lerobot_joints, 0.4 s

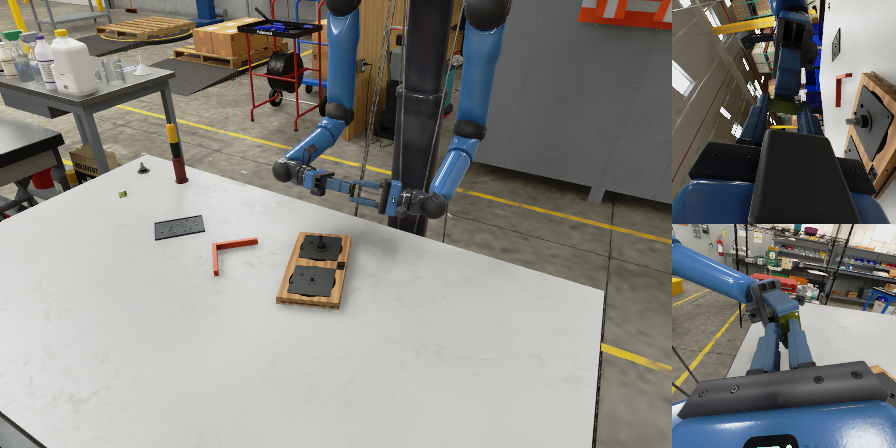R joints 5 -5 86 89 -95 62, 392 -18 168, -1 100 -1, 95 1 32, 16. L joints 0 -15 89 103 -72 142, 397 8 169, 35 -93 13, 33 -1 -94, 40. Torso joints 718. Base. Camera 1395 500 791, -73 -41 -55, -49 87 1
{"right_j1.pos": 4.7, "right_j2.pos": -4.7, "right_j3.pos": 85.6, "right_j4.pos": 88.6, "right_j5.pos": -95.1, "right_j6.pos": 61.9, "right_grip.pos": 17, "left_j1.pos": -0.2, "left_j2.pos": -14.6, "left_j3.pos": 88.7, "left_j4.pos": 103.4, "left_j5.pos": -72.4, "left_j6.pos": 142.3, "left_grip.pos": 42, "t1.pos": 718.0, "forward.pos": 0.0, "left.pos": 0.0, "turn_left.pos": 0.0}

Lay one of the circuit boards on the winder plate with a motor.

{"right_j1.pos": 3.8, "right_j2.pos": -4.9, "right_j3.pos": 85.8, "right_j4.pos": 88.7, "right_j5.pos": -94.3, "right_j6.pos": 62.0, "right_grip.pos": 28, "left_j1.pos": -0.2, "left_j2.pos": -14.6, "left_j3.pos": 88.7, "left_j4.pos": 103.4, "left_j5.pos": -72.4, "left_j6.pos": 142.3, "left_grip.pos": 37, "t1.pos": 718.0, "forward.pos": 0.0, "left.pos": 0.1, "turn_left.pos": 0.0}
